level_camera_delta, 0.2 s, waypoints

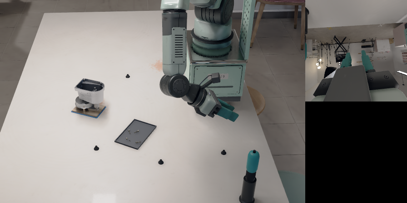R 246 894 1209, 83 55 10, -16 7 98, 34. Camera 1091, 0 57 82, 100 1 0

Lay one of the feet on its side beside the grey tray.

R496551511504506493500
